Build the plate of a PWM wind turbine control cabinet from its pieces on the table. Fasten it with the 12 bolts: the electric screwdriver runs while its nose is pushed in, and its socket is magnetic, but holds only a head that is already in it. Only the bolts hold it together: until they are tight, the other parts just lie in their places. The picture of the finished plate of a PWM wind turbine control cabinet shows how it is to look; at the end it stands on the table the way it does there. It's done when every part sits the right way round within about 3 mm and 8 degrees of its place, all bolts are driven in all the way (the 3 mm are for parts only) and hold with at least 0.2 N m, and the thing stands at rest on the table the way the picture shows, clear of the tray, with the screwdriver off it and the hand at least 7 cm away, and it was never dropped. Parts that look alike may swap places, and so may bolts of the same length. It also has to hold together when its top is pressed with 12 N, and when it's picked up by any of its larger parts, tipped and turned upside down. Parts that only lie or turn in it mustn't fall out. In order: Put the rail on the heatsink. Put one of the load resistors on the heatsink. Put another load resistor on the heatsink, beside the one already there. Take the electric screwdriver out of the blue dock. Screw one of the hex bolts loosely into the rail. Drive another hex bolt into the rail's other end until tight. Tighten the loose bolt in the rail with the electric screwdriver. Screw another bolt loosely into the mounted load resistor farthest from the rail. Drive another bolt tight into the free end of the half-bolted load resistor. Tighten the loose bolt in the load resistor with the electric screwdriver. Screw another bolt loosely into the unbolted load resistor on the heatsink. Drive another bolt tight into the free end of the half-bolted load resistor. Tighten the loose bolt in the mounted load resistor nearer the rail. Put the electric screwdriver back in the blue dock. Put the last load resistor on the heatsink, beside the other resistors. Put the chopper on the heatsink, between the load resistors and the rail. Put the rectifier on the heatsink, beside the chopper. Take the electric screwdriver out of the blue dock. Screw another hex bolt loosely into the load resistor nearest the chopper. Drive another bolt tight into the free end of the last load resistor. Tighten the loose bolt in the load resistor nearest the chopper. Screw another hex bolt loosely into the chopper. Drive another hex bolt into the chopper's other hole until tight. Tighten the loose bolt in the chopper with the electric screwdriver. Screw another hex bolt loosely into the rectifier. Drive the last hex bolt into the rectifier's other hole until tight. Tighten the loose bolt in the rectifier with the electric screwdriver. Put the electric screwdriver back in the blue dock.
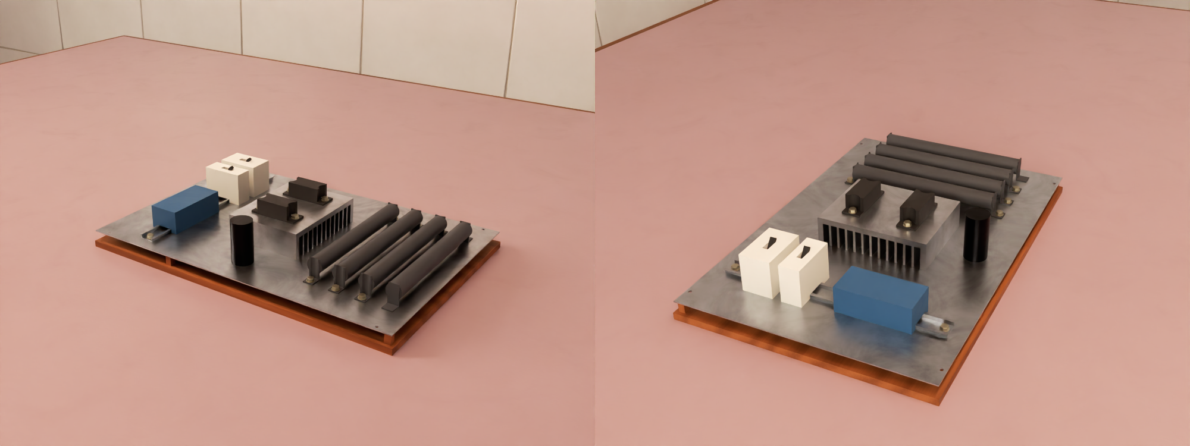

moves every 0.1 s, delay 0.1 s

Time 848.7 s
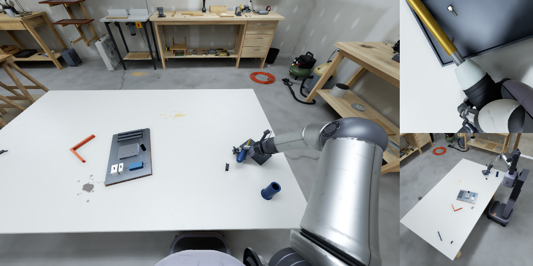C550 R548653352417520552506596473000t514555598i517561605m504532601r490543600e577559293 E500550

R499495499506504510500m500497499
R501495500506504510500
R503496501t502513492
R502498502
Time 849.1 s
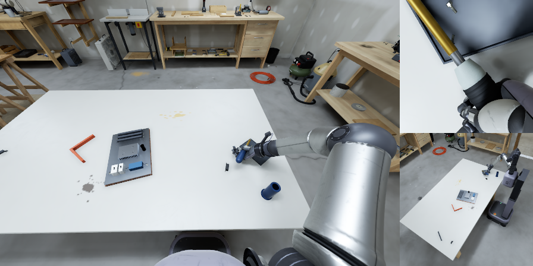C550 R547652352417510555498598478000t514556598i518561605m504532602r490543600e582561290 E500550

Rm500496497
hold
hold
Rm500497499
hold
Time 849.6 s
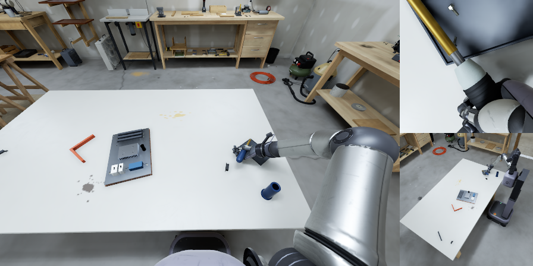C550 R548651352417507556495598480000t514555598i518561605m504532601r490543600e583562289 E500550

hold
Rm500496498
R499498499
hold
R499496498
R498494496
R498489494
R498483493
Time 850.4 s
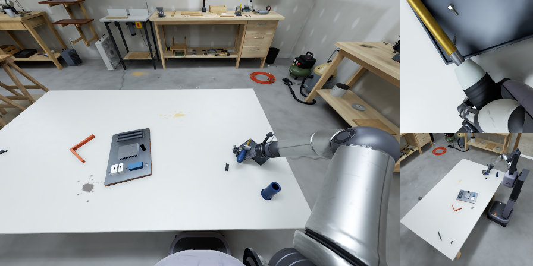C550 R548651352417507556495598480000t514555598i518561605m504532602r490543600e583562289 E500550

R498481493
R498483494m500496497
R498488496
R499492498
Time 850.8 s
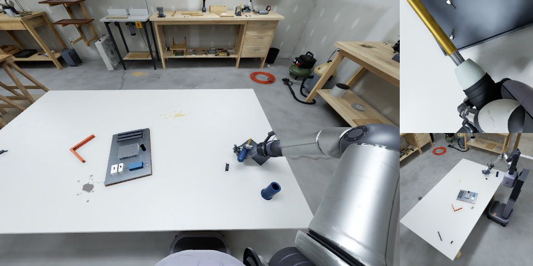C550 R548646350417507556495598480000t514555598i518561605m504532602r490543600e584557287 E500550

R500493499498502500500m500497499
R500491499496505500500
R502489500493509501500
R505487502491513502500m500496498
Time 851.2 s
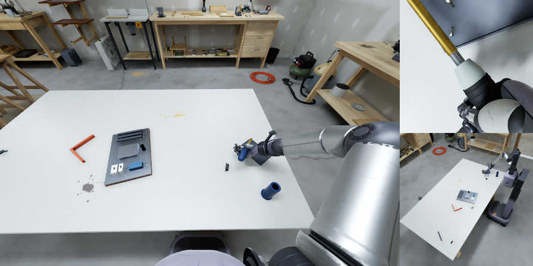C550 R548644350418508557494597478000t514555598i518561605m504532602r490543600e583555286 E500550

R507488504488517504500
R508488506487519505500
R509490507486519505500e495488498
R509490507486519505500t501514491m501496497
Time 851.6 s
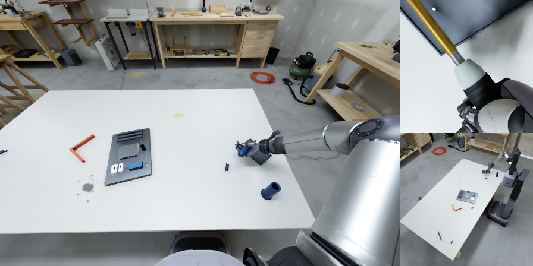C550 R550640351429512569486594469000t514555598i518561605m504532602r490543600e582550285 E500550

R509491506486520505500
R510491506486520505500
R509491506486520506500t502513492m501495497
R509491507486520506500
